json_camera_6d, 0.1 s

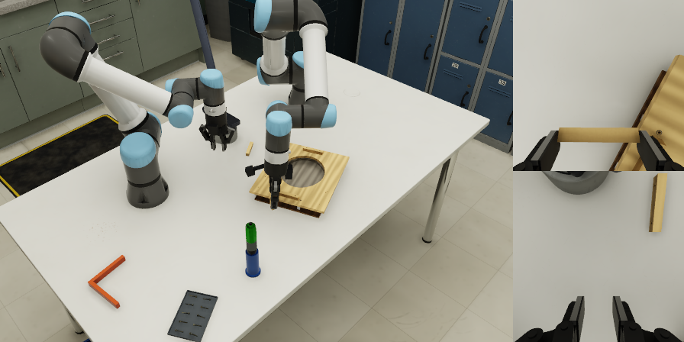R -140 -98 1812, 3 76 65, 98 12 -18, 30. L 57 85 1605, -4 83 55, 1 -55 83, 77. Camera 1202, -3 -76 -65
{"right": {"position": [-0.140, -0.098, 1.812], "rotation": [0.214, -0.638, 0.740, 0.976, 0.116, -0.183], "gripper": 0.030}, "left": {"position": [0.057, 0.085, 1.605], "rotation": [-0.999, -0.038, -0.008, 0.015, -0.550, 0.835], "gripper": 0.077}}

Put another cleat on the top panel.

{"right": {"position": [-0.140, -0.098, 1.812], "rotation": [0.214, -0.638, 0.740, 0.976, 0.116, -0.183], "gripper": 0.030}, "left": {"position": [0.081, 0.077, 1.608], "rotation": [-0.990, 0.053, 0.127, 0.078, -0.543, 0.836], "gripper": 0.065}}
